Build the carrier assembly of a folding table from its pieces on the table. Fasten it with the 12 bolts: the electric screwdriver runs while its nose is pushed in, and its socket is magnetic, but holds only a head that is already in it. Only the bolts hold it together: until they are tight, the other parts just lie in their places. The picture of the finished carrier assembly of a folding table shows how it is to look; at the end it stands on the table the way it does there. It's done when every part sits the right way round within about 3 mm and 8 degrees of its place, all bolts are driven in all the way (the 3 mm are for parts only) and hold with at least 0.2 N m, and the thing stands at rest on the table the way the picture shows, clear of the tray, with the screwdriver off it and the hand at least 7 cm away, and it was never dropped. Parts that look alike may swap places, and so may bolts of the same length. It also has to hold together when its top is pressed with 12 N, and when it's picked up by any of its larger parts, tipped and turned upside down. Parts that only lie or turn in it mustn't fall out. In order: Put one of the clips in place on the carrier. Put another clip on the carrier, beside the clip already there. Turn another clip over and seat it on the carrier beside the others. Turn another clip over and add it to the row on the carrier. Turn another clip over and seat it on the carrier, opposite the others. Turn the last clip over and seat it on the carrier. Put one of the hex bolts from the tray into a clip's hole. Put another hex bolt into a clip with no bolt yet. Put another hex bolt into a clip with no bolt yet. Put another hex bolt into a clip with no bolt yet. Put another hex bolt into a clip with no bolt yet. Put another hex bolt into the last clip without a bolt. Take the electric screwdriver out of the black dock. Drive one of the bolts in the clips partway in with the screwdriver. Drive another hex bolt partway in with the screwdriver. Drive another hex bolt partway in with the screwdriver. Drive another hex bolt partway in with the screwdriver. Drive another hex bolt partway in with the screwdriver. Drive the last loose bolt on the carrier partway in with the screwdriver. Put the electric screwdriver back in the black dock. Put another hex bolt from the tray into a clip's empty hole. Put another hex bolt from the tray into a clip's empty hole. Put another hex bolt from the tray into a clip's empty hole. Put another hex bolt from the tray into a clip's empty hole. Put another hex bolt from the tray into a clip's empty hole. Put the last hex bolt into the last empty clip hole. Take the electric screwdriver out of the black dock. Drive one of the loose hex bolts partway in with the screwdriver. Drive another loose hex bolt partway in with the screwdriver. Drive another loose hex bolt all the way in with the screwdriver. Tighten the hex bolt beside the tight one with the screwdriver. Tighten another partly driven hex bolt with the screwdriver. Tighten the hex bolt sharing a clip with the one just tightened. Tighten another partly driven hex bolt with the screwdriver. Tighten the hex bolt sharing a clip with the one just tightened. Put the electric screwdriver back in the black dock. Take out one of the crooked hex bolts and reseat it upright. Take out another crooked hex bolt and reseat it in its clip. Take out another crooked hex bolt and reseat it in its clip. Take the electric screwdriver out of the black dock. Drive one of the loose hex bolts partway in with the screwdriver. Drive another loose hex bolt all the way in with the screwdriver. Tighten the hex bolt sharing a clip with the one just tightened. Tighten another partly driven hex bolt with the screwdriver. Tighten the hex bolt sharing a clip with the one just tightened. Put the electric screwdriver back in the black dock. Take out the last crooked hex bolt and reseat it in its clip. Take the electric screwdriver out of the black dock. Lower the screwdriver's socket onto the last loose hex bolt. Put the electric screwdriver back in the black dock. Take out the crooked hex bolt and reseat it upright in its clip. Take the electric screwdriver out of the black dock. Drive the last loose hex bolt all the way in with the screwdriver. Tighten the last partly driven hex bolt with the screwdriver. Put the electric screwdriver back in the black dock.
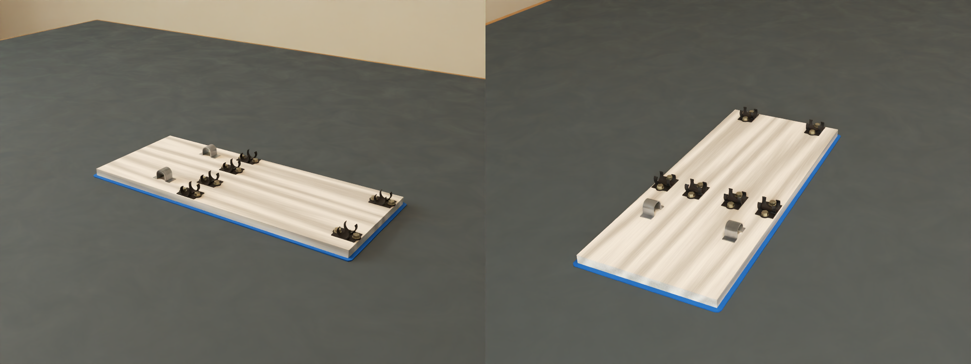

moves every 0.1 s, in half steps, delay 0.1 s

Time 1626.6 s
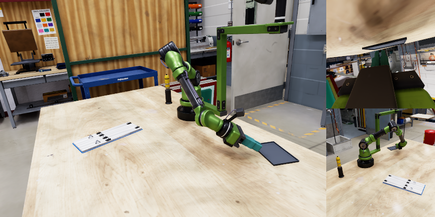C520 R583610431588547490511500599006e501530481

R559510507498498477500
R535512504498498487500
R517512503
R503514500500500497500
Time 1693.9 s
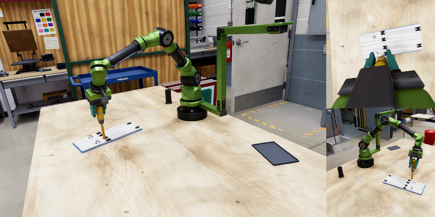C520 R418584482474591533577499564034e497508502

R504500505
R501500504
R502500503
R502500503
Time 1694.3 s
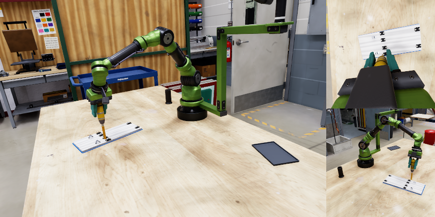C520 R419584483474591533577499564034e497508503

R502500503
R502500503
R502500503
R502500503
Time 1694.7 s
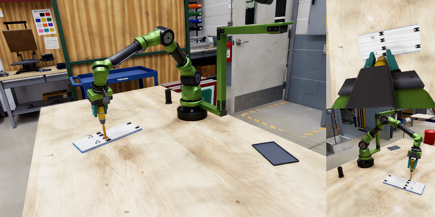C520 R419584484474591533577499564034e498507503

hold
hold
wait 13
R500498500500502500500
hold
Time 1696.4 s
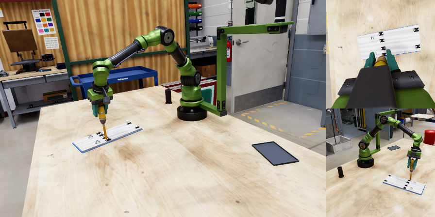C520 R419584484474591533578499563034e498507503

hold
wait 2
Re505502494
hold
hold
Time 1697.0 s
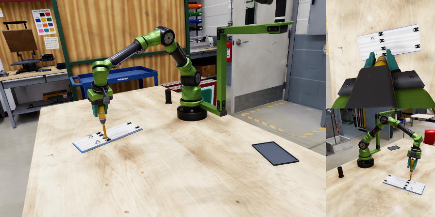C520 R419584484474591533578499563034e498507502

hold
hold
R500498500
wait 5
R500502500
R500506500
R500510500
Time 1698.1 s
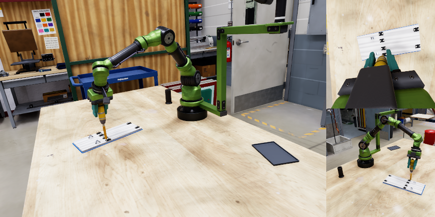C520 R419585484474591533578499563034e498508502

R500508500
hold
hold
hold
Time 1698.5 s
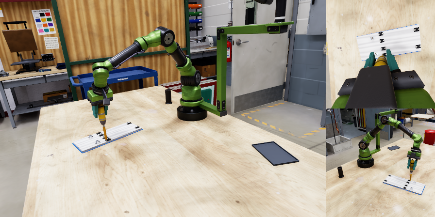C520 R419586485474590534578499563034e498508502

hold
hold
hold
hold
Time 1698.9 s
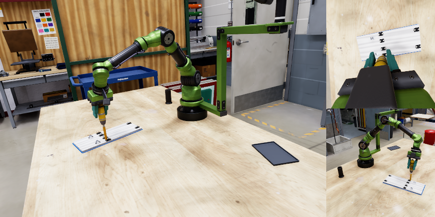C520 R419586485474590534578499563034e498508502

hold
hold
R502506499
R502510499
R502512499
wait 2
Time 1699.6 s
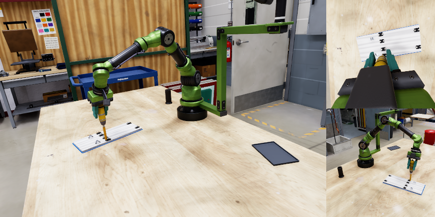C520 R419586485473590534578499563034e498508502

R502504496
R502502496
R503502498
hold
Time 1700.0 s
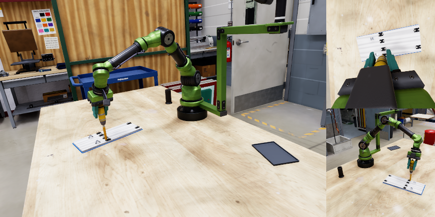C520 R419586485473590535578499563034e498508502

hold
hold
hold
hold
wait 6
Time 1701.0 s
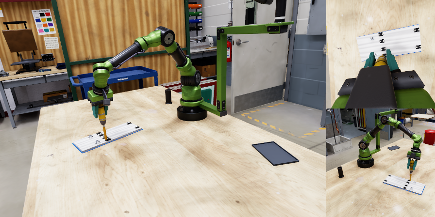C520 R419586485473590534578499563034e498508502

hold
hold
R502504499
R500502500
R498502501
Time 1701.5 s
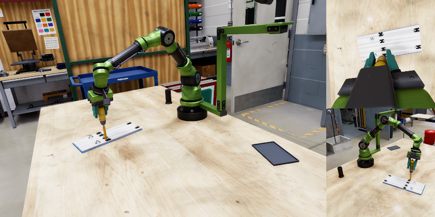C520 R419586485474590534578499563034e498508502

hold
R500500500
R500498500
hold
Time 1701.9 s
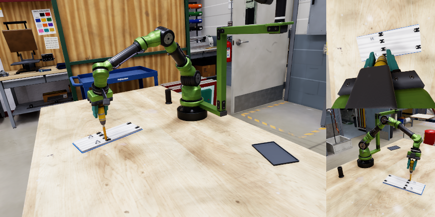C520 R419586485474591534578499563034e498508502

R500496500
R500494500
R500492500
R500492500
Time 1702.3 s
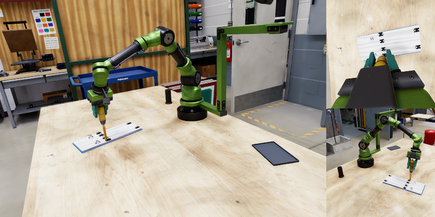C520 R419585485474591533578499563034e498507502

R500492500
R500492500
R500490500
R499488498
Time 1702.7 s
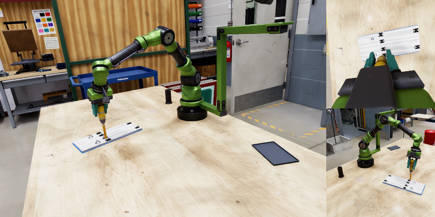C520 R419584485474591533578499563034e498507503

R496492491
R493496480
R492500476502498499500
R492502479
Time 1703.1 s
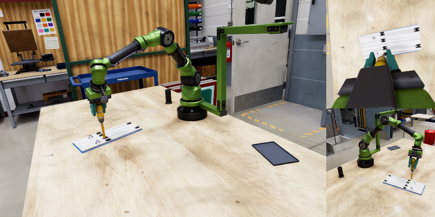C520 R418583482474590534577499563034e497509501

R493502487
hold
R499498498
hold
hold
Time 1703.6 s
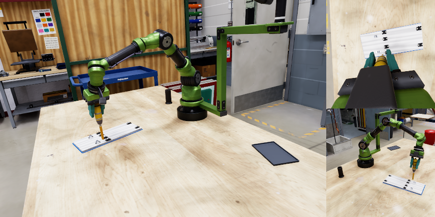C520 R417583480474590534577498564034e496511500

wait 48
R500498500
R500492500
R500482500
R501470502
R501462509
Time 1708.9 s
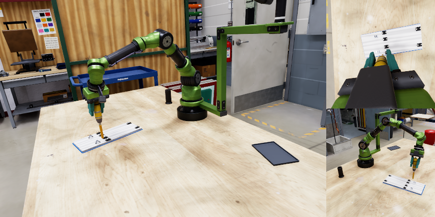C520 R417580480474590534577498563034e496510501

R504468526
R508478551
R511486581500502500500
R512488602
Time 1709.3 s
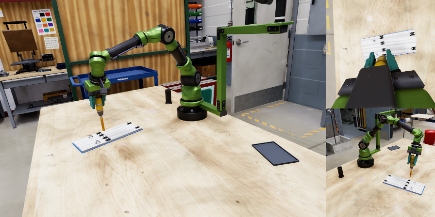C520 R418574491474590534577499563034e500503507

R515488613500504500500
R517488616
R520488616500504500500
R520488616500506500500
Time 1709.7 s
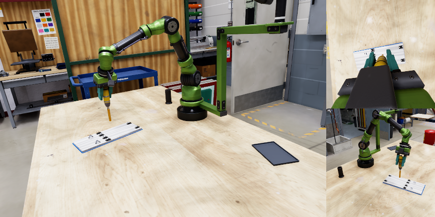C520 R422572516474590534579499562034e506495520

R522488612502506499500
R527488609500506497500
R530488607499508498500
R533488604500512500500
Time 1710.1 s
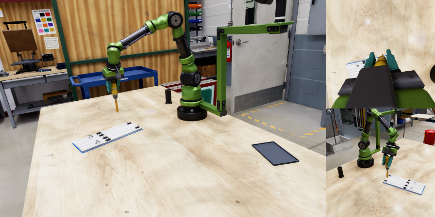C520 R427570539476591535582499558034e513490532

R537488602500512500500
R539488598500512500500
R544488594500516500500
R547488589502518499500
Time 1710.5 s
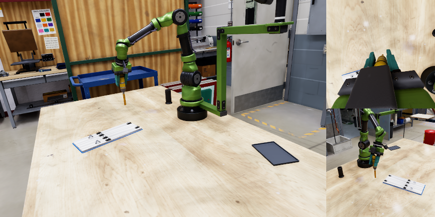C520 R436568561480591537587499549034e520488542

R550488587502518499500
R554488585500520500500
R559488581500522500500
R563486578502524499500
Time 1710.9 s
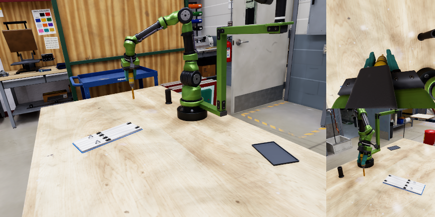C520 R447565579485591540593499536034e529487550

R564486575502524499500e545506539
R566486571500526500500
R570486566500528500500
R574486565500530500500
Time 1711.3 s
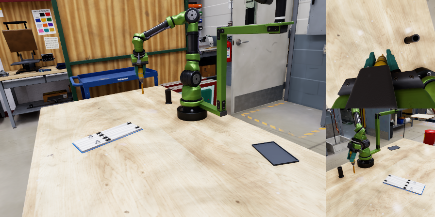C520 R462562594493590542598499518034e539489557

R577488563499530498500
R579488561499530498500
R579488559502530499500
R577488555502530499500e536510501
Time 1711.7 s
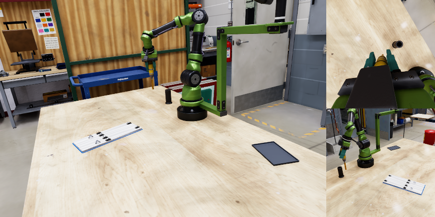C520 R479560608503591542600499496034e549491559

R570490548502528499500
R555492539500522500500
R534500523500514500500
R515508511
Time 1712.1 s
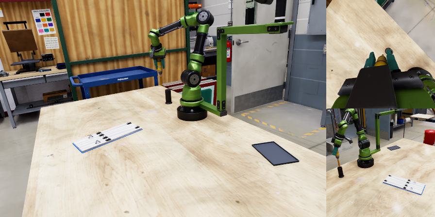C520 R490559616510591541598499480034e554492558

R505512504502502499500
R501512502
hold
hold
